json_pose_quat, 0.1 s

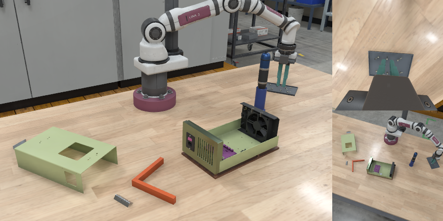R 165 524 38, 0 0 -100, -84 -54 0, 12. Camera 1120 -579 583, -78 44 -44, 49 87 0
{"arm": {"position": [0.165, 0.524, 0.038], "rotation": [0.001, 0.878, -0.479, -0.001], "gripper": 0.012}}

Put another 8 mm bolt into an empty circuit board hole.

{"arm": {"position": [0.165, 0.525, 0.031], "rotation": [0.000, 0.879, -0.477, -0.001]}}
